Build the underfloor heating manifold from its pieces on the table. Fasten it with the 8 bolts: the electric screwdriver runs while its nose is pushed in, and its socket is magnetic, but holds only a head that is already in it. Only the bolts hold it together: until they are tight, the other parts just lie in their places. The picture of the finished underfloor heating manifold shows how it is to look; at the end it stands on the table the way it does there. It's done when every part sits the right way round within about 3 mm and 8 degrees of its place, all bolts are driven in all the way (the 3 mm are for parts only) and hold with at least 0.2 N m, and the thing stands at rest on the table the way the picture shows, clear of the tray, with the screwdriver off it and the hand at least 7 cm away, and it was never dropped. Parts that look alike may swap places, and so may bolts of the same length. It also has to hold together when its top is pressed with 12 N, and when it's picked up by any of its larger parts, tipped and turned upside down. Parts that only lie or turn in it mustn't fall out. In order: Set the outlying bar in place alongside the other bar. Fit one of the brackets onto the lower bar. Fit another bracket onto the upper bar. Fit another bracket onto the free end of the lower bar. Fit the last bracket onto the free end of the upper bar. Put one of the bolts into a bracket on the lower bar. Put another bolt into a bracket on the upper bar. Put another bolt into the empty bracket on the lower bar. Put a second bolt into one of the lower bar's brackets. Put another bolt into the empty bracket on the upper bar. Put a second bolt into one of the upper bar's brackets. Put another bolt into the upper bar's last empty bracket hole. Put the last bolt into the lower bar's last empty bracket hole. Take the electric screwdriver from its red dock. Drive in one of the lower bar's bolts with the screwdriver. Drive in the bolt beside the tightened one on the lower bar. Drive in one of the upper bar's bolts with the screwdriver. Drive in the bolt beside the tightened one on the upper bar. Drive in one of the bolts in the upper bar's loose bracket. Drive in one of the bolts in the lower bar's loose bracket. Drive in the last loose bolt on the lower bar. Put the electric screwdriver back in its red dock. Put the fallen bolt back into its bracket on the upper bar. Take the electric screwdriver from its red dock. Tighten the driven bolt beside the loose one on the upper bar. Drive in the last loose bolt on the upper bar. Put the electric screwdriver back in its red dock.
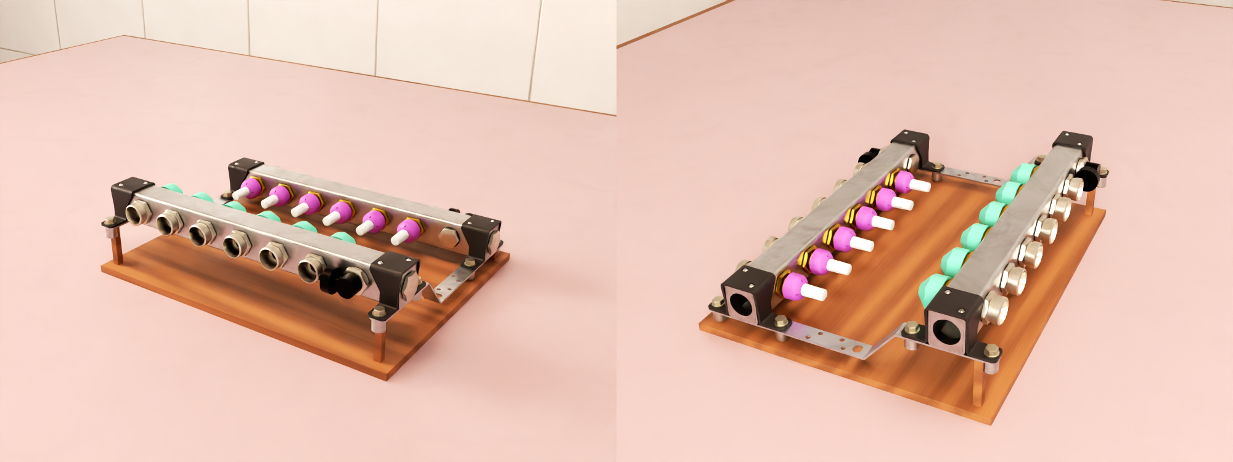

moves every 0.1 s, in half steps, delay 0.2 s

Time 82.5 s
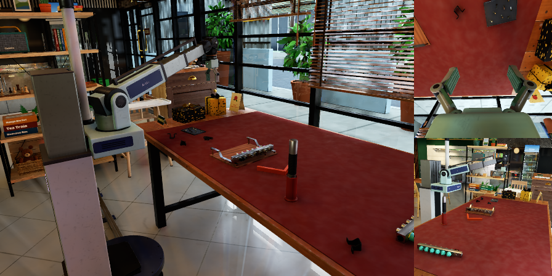C518 R505566739501600499450501587096e489516720

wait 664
B500495500
B500488500
B500479500
B500471500
B500464500
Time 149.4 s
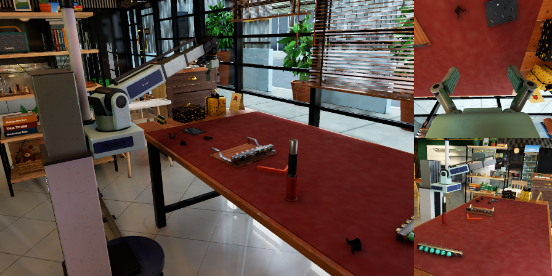C518 R505566737501600499450501587096e490516719

B500458500
B500451500
B500445500
B500440500
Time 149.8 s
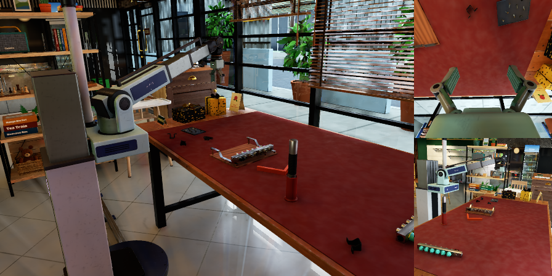C518 R513566724501600499450501587096e497516706

B501437500
B501434501
B500431501
B500429500
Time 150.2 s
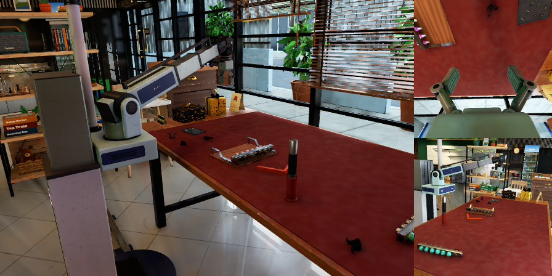C518 R526566702501600499450501587096e510516684

B500429500
B500429500
B500431500
B500433500
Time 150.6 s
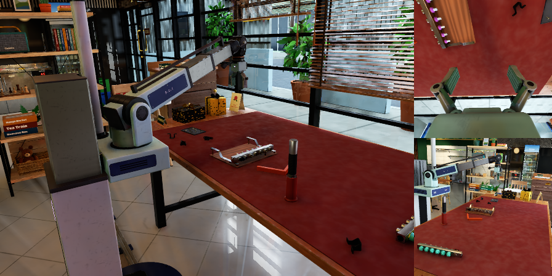C518 R542566676501600499450501587096e525516657

B500437500
B500441500
B500446500
B500451500
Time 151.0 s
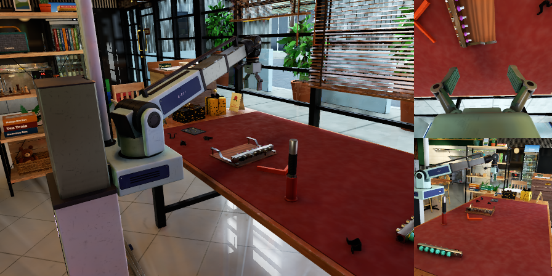C518 R556566651501600499450501587096e540516632

B500457500
B500465500
B500472500
B500480500
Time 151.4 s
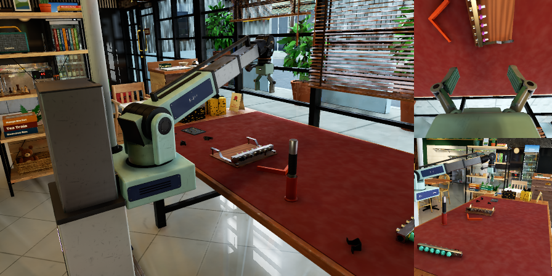C518 R568566630501600499450501587096e553516610

B500488500
hold
hold
hold
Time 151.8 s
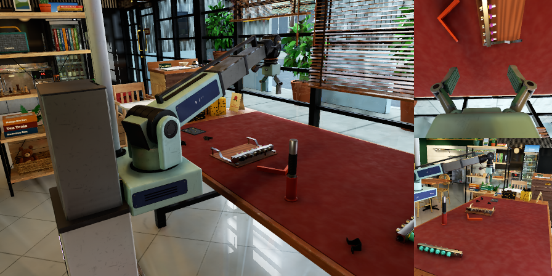C518 R572566624501600500450501587096e556516605

hold
hold
hold
hold
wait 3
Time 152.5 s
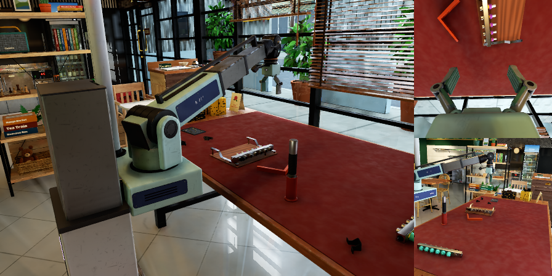C518 R572566624501600499450501587096e556516605

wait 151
R500494500
R500482500
R500466500
R500448500
R500432500e500430500
R500422500e500418500
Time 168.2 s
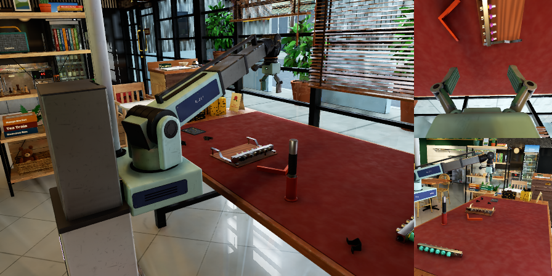C518 R572564624501600499450501587096e556514605

R500416500e498410498
R500418500e498410498
R500424500e498414498
R500432500e498422498
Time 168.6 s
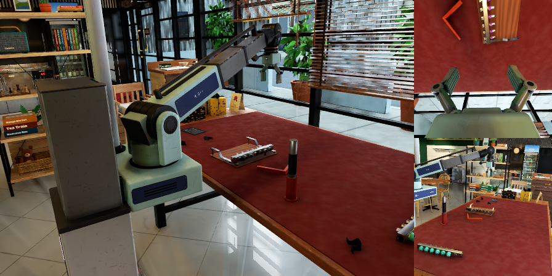C518 R572552624501600500450501587096e556503606

R500446500e498436498
R500466500e498454498
hold
hold
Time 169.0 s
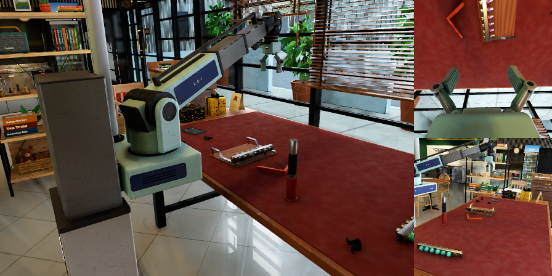C518 R572540624501600499450501587096e556492606

R500498500
hold
hold
hold
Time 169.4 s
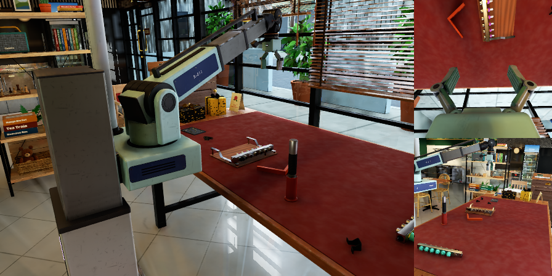C518 R572539624501600499450501587096e556490606

hold
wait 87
R504504494
R511510481
R523522460500500500474
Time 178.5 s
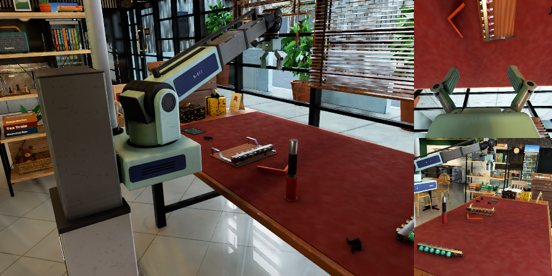C518 R572538624501600499450501587096e556490606

R535534436
R546546415498500502500
R556554400498498504500
R560560390496498506500
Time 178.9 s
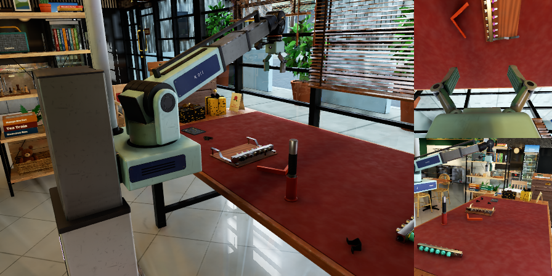C518 R576542617501600499450501587092e558492601

R563560386496498506500
R565560384493498508500
R565560382493498508500
R567560383493498508500
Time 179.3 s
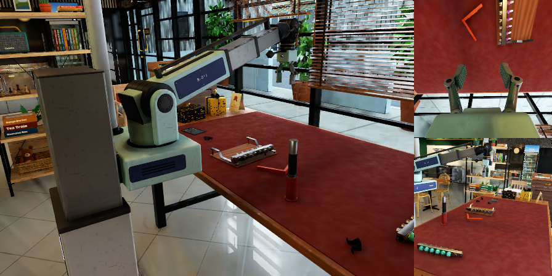C518 R586552598497600497449501586070e570502583

R565560380493498508500
R565560382493496508500
R565560382493496508500
R565558382493496508500
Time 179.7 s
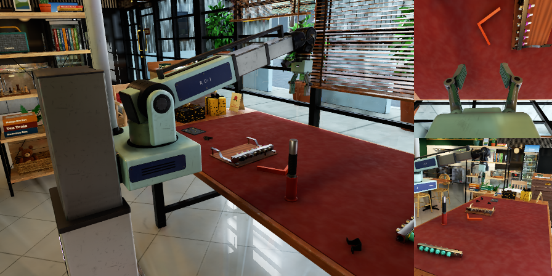C518 R596561581493600494448502585070e578509573

R565558382493498508500
R565558382493498510500
R565558382491498509500
R565560382493498510500
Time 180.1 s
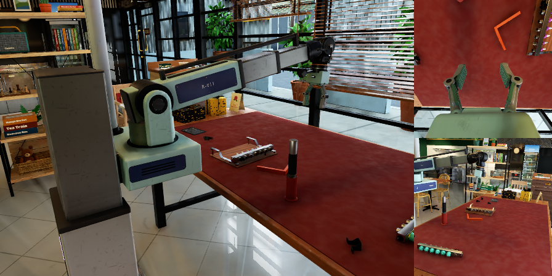C518 R607571560488599490446502584070e592519555

R565560384493498508500
R565562384493498508500
R565562384493496508500
R565562384493496508500
